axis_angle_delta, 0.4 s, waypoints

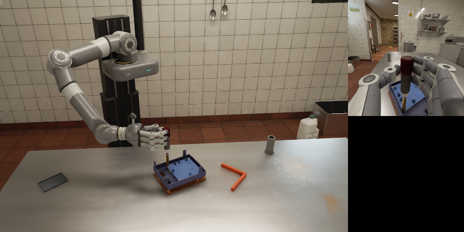R 600 -68 214, 60 80 0, 80 -60 1, 27, tips 0 -24 174, 30 27 178, 0 27 178, -30 24 177. Base. Camera 1544 -600 883, -75 47 -47, 53 84 -2

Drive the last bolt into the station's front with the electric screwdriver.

position: 0.5 0.6 -0.3; rotation: -0.80 0.61 0.00 2.9; gripper: 1.2; thumb: 0.0 2.7 -1.1; index: 0.0 -1.6 -0.5; middle: 0.0 -1.9 -0.7; ring: 0.0 -1.6 -0.5
